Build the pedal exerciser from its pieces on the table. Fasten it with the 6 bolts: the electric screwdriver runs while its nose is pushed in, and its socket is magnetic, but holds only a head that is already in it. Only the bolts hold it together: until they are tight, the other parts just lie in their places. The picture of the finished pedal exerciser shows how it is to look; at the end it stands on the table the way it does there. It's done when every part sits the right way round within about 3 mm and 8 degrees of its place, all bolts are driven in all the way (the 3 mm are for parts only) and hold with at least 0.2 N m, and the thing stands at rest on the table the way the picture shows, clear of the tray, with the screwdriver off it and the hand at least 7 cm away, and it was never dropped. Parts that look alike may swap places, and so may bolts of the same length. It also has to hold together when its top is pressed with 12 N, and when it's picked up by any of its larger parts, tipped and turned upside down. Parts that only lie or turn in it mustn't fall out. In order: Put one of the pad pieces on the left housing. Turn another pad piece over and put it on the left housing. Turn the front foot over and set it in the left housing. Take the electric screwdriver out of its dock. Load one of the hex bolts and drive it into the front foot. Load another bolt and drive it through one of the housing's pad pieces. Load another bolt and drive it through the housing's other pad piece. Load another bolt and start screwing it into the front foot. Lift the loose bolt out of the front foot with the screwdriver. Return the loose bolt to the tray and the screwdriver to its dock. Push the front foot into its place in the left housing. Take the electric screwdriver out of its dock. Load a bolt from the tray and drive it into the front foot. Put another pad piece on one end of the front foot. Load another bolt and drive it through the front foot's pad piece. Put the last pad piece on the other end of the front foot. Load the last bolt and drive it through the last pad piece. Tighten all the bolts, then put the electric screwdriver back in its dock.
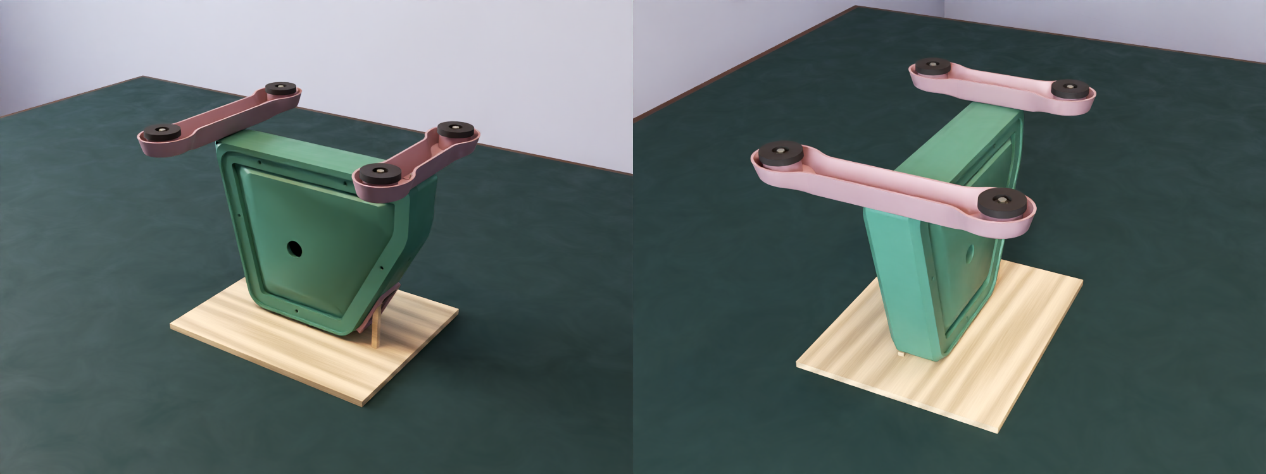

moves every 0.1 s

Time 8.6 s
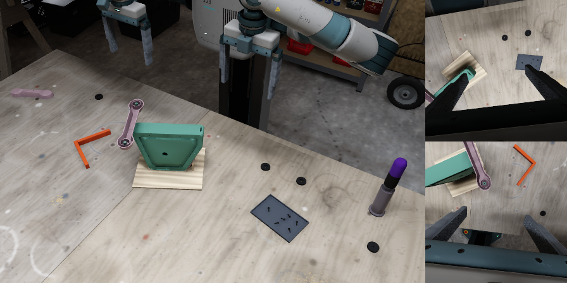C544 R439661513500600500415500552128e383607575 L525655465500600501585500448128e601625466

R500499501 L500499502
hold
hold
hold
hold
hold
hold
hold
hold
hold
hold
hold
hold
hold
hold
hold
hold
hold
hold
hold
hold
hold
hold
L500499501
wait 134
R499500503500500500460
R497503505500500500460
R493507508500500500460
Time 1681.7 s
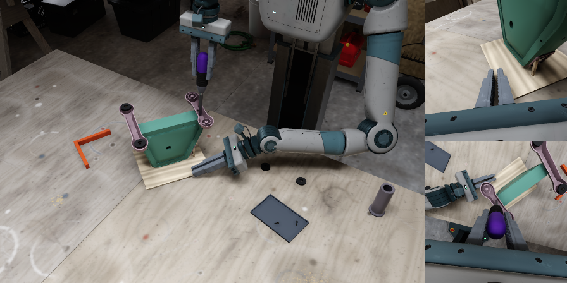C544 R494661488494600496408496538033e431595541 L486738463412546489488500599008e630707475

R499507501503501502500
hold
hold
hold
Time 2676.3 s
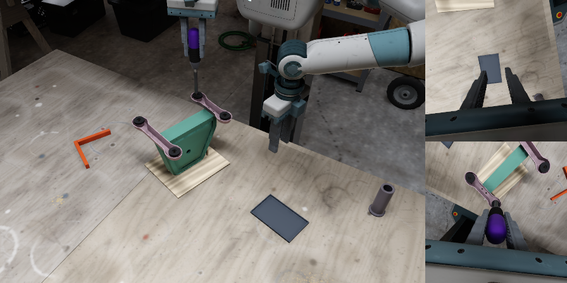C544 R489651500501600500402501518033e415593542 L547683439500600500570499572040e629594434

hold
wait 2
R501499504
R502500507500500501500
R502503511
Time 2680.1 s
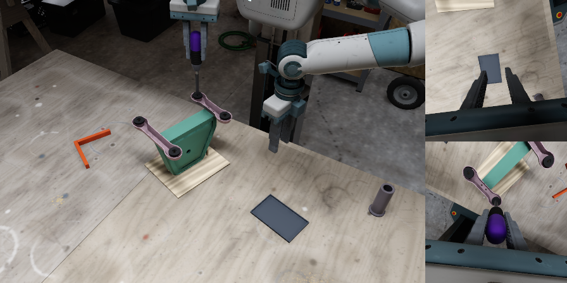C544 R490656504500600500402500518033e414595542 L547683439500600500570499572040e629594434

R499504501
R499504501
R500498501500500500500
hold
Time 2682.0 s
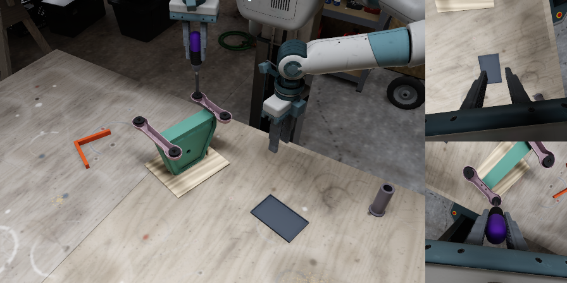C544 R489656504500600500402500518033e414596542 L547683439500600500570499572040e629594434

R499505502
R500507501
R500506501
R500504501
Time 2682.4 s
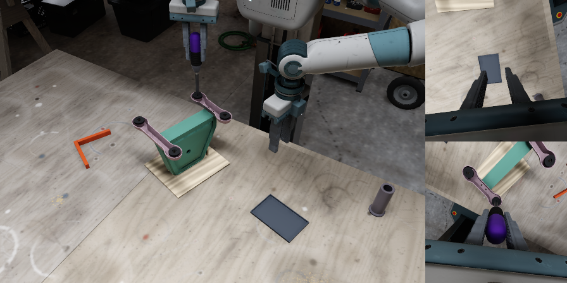C544 R489657504501600500402501518033e414597542 L547683439500600500570500572040e629594434

hold
hold
R499504502
hold
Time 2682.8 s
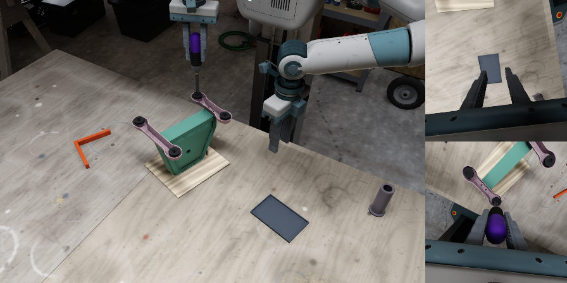C544 R489657504500600500402500518033e414597542 L547683439500600500570500572040e629594434

hold
hold
hold
R500504501
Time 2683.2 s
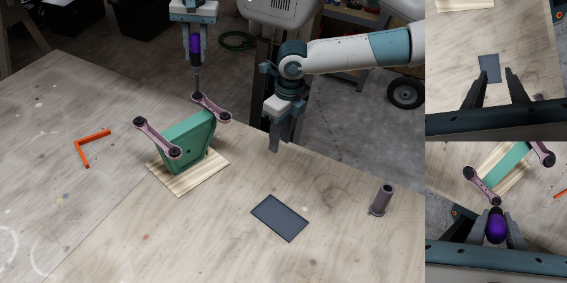C544 R489657504501600500402501518033e414597543 L547683439500600500570500572040e629594434

hold
hold
hold
hold
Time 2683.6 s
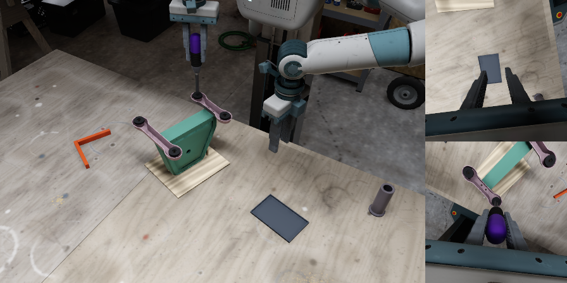C544 R489657504500600500402500518033e414597542 L547683439500600500570500572040e629594434

Re501535494
hold
hold
hold
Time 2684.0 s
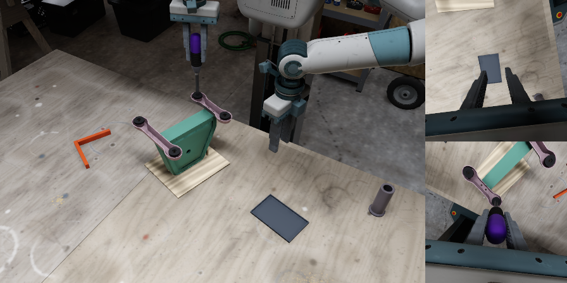C544 R490657504500600500402500518033e414604541 L547683439500600500570500572040e629593434

hold
hold
hold
R500503502
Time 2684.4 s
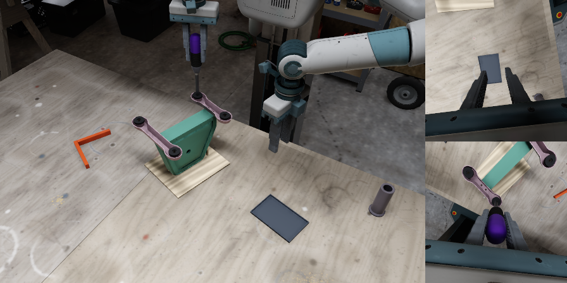C544 R489657504501600500402500518033e414605541 L547683439500600500570500572040e629593434

R500504502
hold
hold
R499504501
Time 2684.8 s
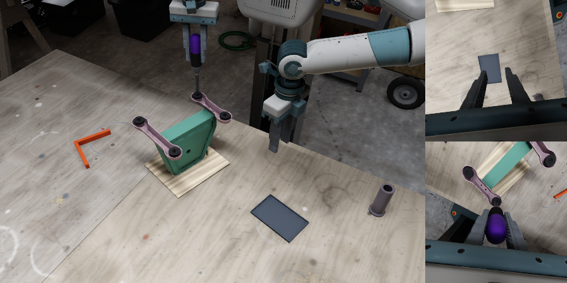C544 R489658504501600500402500518033e414605541 L547683439500600500570500572040e629593434

hold
hold
R500504502
hold
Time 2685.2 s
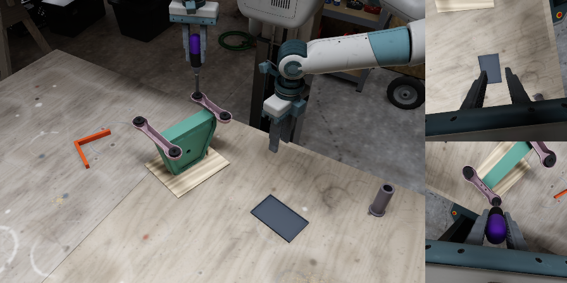C544 R489658504501600500402501518033e414605541 L547683439500600500570500572040e629593434

R500504502
hold
hold
R500504501
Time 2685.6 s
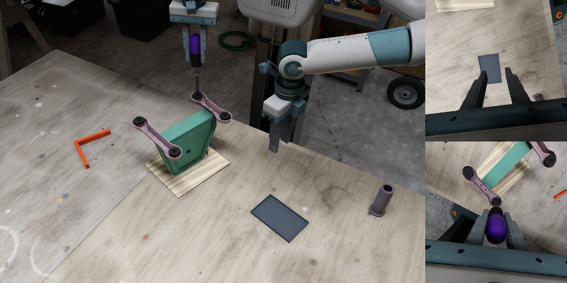C544 R489658504501600500402501518033e414605541 L547683439500600500570500572040e629593434

hold
hold
R499505502
hold
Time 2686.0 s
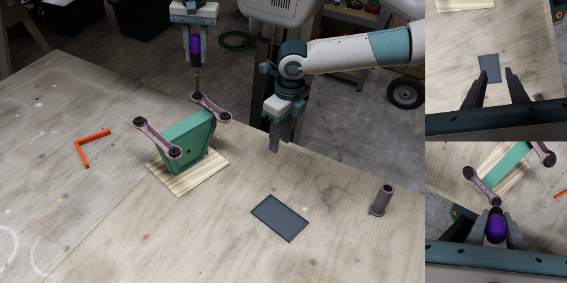C544 R489658504500600500402500518033e414605541 L547683439500600500570500572040e629593434

hold
hold
hold
R500504501500500501500
hold
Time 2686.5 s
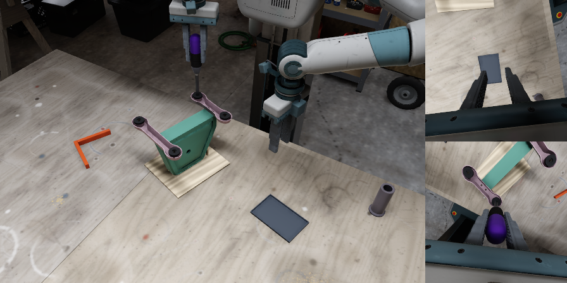C544 R489658504501600500402501518033e414605541 L547683439500600500570500572040e629593434

hold
Re505536495
hold
hold
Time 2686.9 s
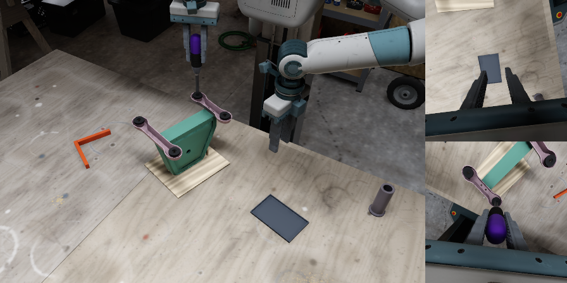C544 R490658504500600500402500518033e415611539 L547683439500600500570500572040e629593434

hold
hold
hold
hold
hold
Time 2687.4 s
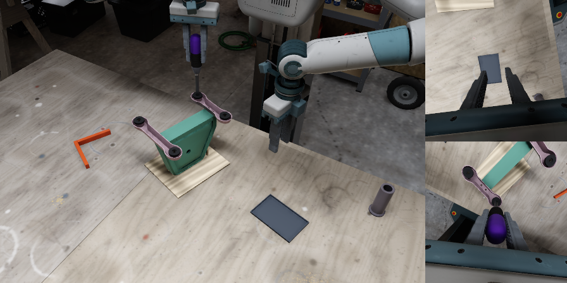C544 R490658504500600500402500518033e416613539 L547683439500600500570500572040e629593434

hold
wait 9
R498503499502500499500e498500503
R496501494506500496500e497492504
R493501488511500493500e496486504
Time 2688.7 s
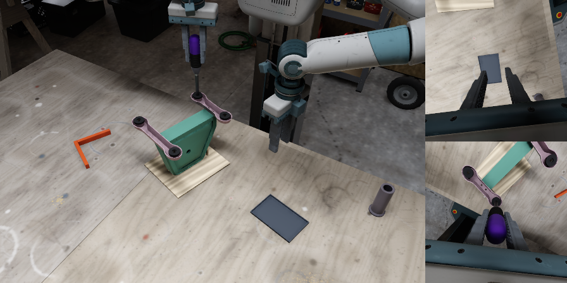C544 R489658504501600502402501518033e416612540 L547683439500600500570500572040e628592434

R490502484515500491500e498484501
R489503481517500490500e500485498
R488504480518500489500e503487494
R489505482517500490500e506490492
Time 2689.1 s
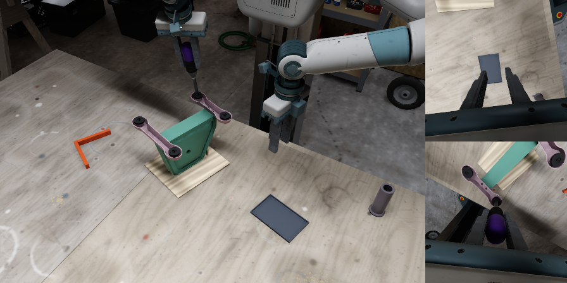C544 R485658497513597523402509519033e415607539 L547683439500600500570500572040e629593434

R490506485514500491500e506494491
R493505490510500493500
hold
R498502499
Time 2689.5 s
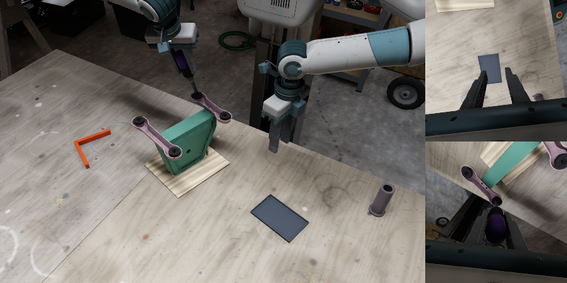C544 R483660493520592534403514520033e417606537 L547683439500600500570499572040e629593434

hold
hold
hold
hold
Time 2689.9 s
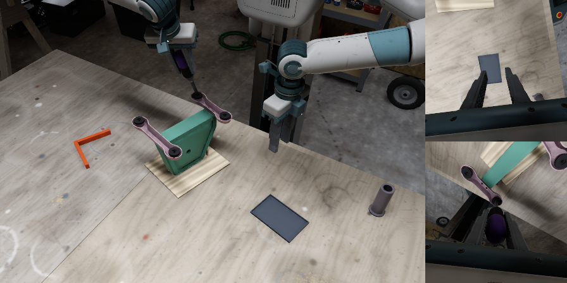C544 R483660493520592534403514520033e417606537 L547683439500600500570500572040e629593434

hold
hold
hold
hold
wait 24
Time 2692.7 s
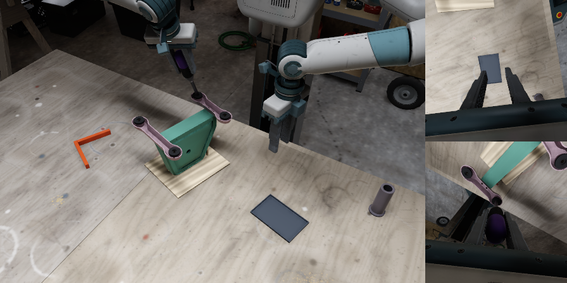C544 R483660493520592534403514520033e417606537 L547683439500600500570500572040e629593434

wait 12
R500500502
R500498501
R499495500500500501500
R498491499e501492498
R493486496498501502500e500483500
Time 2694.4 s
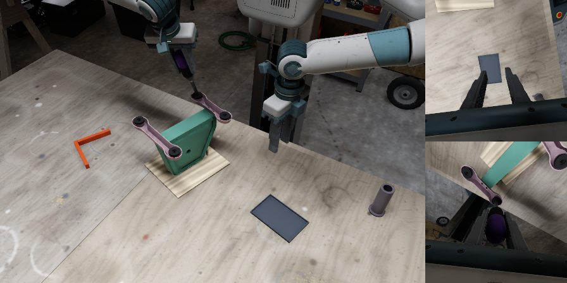C544 R483659493520592534403514520033e417605537 L547683439500600500570499572040e629593434

R486482492496501503500e498472503
R476482486494502505500e497470507 Le498502499
R465483479491503506500
R454485473489505508500
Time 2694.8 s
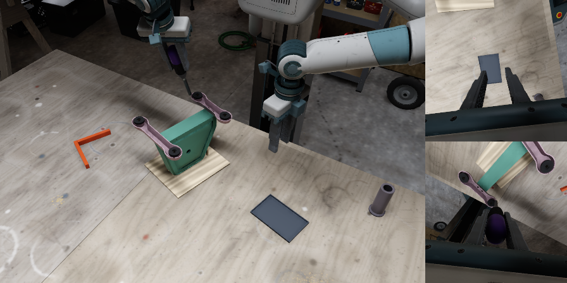C544 R478655490517594530403511521033e416597539 L547683439500600501570499572040e629592434

R444486469486506510500
R440490468485506511500e490487518
R440494469484506511500
R447497472485505510500
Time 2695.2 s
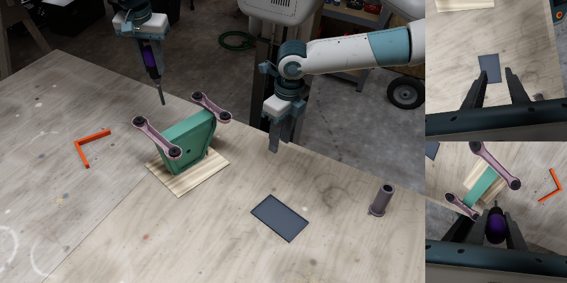C544 R459651478508599513404504526033e413592544 L547683439500600500570499572040e629593434

R455498476487505508500
R467500482490503506500
R478501488494502504500
R488502494
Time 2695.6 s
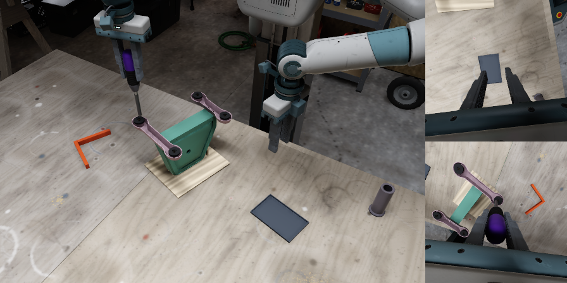C544 R447651471501600501405501530033e411592548 L547683439500600500570500572040e629593434

R495501497498501501500
hold
hold
R500498502
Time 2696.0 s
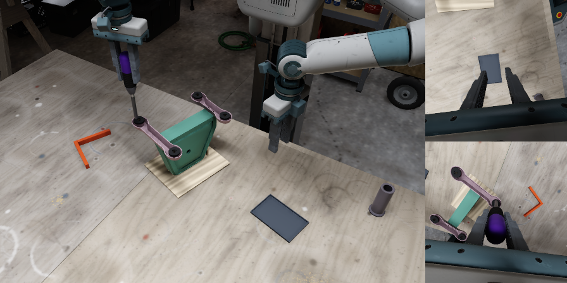C544 R446652470500600500405500531033e410593548 L547683439500600500570499572040e629593434

hold
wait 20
R501499502
R501501504
R502505507
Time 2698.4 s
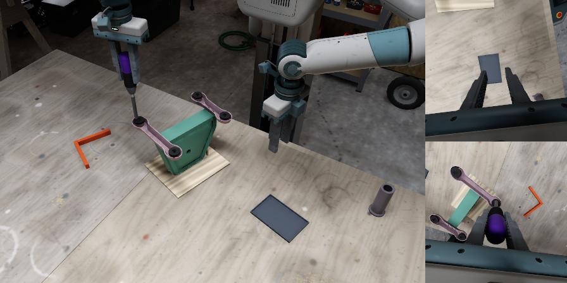C544 R446652471500600500405500531033e410593548 L547683439500600500570499572040e629593434

R503508510
R503509510
R503507508
R502504505
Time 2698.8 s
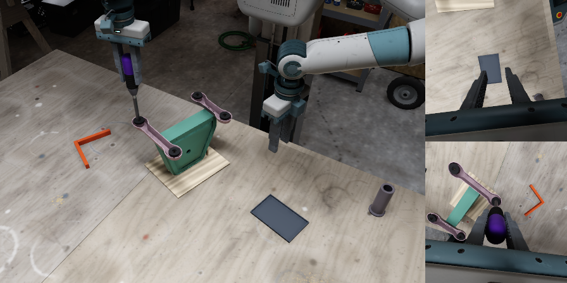C544 R446655473500600500405500531033e409594550 L547683439500600500570499572040e629593434

hold
hold
R500499501
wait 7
R501498502
hold
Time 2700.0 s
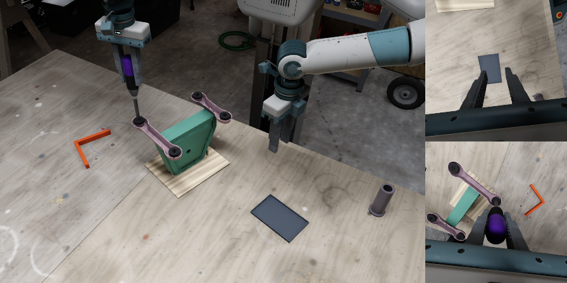C544 R446656473500600500405500531033e409595550 L547683439500600500570499572040e629593434

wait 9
R501499501
R501500501
R501502501
R500503502
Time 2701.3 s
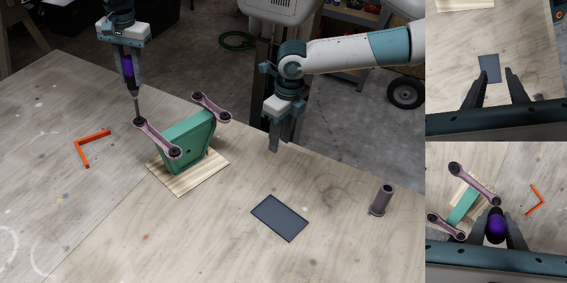C544 R446656473500600500405500531033e409595550 L547683439500600500570499572040e629593434

R500505502
R501507502
R501508502
R500508502501500500500
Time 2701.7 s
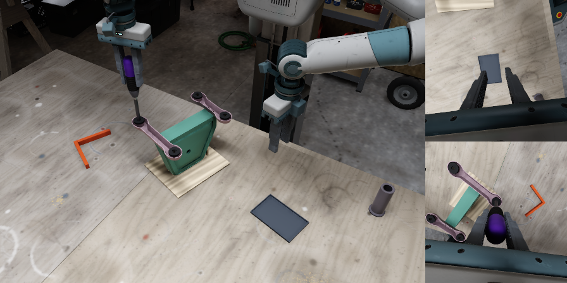C544 R447657474500600499405500531033e409596550 L547683439500600500570500572040e629593434

R500508502
R500506502
hold
hold
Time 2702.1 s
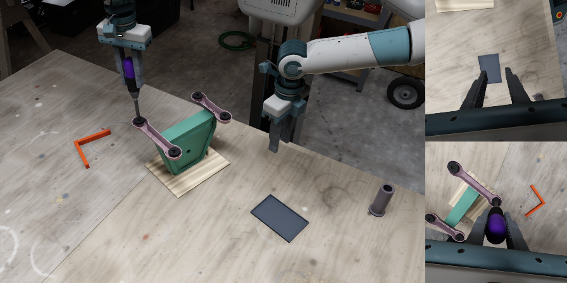C544 R447658473500600499405500530033e409596550 L547683439500600500570500572040e629593434

hold
hold
hold
hold
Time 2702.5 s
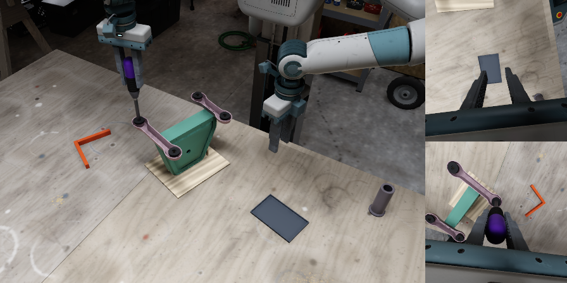C544 R447658473500600499405500531033e409596550 L547683439500600500570500572040e629593434

hold
hold
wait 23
R501504502502500501500
R505502499504500505500
